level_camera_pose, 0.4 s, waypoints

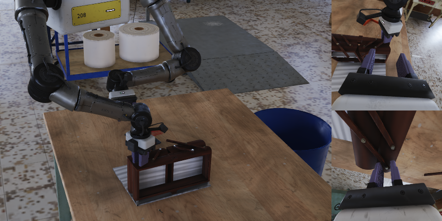R -67 995 1524, 0 100 0, 75 0 -66, 20. L -120 900 1681, 31 36 -88, -94 0 -34, 54. Base. Camera 1174, 1 46 89, 100 -2 0
R483749631500600500575500434020 L470725670531536412406500466054 B500500500

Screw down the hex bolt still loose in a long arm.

R483748631500600500597500524010
